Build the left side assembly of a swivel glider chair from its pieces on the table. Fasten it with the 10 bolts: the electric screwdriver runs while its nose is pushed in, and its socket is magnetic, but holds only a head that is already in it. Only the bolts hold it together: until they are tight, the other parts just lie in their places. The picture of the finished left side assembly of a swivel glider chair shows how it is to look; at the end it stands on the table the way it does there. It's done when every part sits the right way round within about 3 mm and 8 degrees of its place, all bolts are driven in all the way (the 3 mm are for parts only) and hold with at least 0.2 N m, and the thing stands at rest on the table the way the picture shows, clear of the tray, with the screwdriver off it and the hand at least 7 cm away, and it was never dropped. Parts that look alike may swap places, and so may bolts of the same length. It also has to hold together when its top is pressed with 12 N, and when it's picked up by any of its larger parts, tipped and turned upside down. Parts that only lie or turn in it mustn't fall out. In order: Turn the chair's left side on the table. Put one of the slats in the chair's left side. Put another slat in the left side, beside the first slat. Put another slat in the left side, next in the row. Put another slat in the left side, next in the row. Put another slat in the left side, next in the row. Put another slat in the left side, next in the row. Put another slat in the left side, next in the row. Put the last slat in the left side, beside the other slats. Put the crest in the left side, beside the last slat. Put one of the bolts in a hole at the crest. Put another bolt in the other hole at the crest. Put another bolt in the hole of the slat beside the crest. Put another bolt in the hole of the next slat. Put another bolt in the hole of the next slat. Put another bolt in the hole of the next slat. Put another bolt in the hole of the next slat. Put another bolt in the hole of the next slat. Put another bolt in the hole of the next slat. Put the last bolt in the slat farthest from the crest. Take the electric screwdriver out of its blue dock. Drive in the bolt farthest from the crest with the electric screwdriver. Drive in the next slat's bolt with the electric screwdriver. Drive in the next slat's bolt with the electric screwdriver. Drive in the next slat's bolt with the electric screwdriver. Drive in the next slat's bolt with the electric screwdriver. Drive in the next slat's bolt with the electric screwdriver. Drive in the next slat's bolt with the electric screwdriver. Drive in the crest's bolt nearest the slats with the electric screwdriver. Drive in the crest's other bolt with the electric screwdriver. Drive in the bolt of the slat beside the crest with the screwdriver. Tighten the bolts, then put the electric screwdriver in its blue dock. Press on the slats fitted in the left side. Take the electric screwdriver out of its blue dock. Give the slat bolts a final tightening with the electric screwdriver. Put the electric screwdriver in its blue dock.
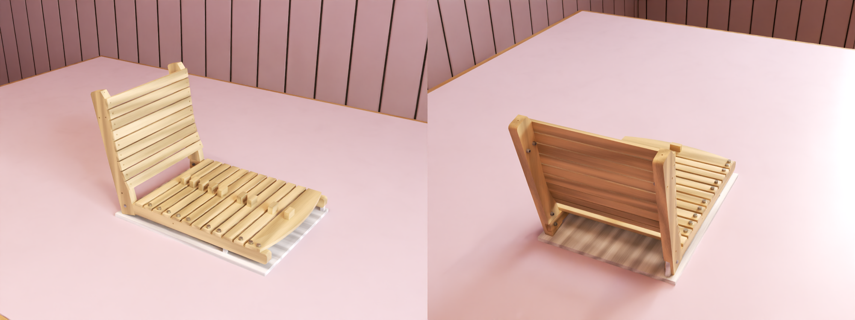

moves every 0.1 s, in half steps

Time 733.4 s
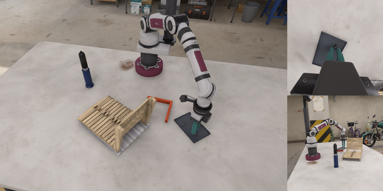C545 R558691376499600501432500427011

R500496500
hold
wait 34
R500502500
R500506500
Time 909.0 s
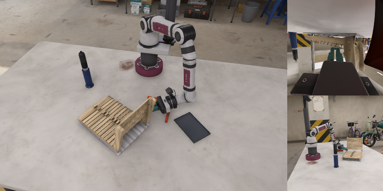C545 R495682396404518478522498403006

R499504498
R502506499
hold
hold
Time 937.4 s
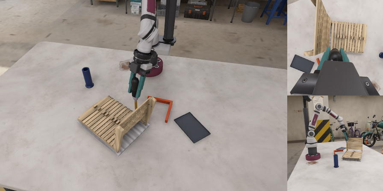C545 R493650393478594475424499565031

R509504507
R509502507
R503502503
R501504502
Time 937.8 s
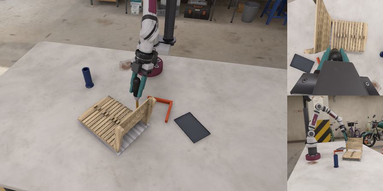C545 R494651394478594475424499565031

R500508500
R500510500
R500512500
R501514502
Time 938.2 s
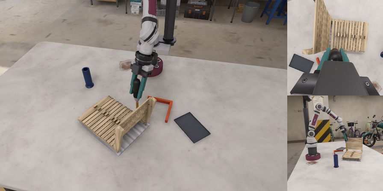C545 R494652394478594475424499565031

hold
R500506500
hold
hold
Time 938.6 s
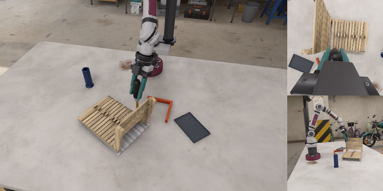C545 R494653394477594475424499565031

R500508500
hold
hold
hold
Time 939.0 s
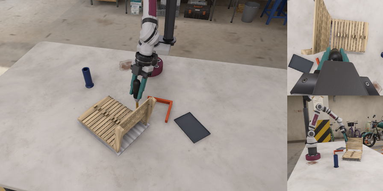C545 R494653394477594475424499565031

hold
R500508500
hold
hold
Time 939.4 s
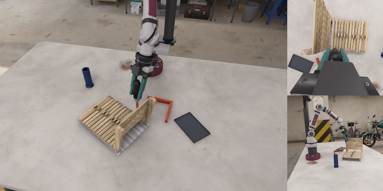C545 R494653394478594475424499565031

hold
hold
R501508502
hold
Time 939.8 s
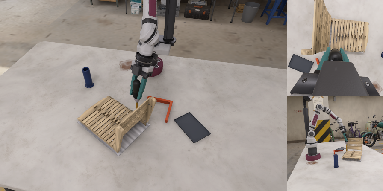C545 R494654395477594475424499565031

hold
hold
hold
R500508500
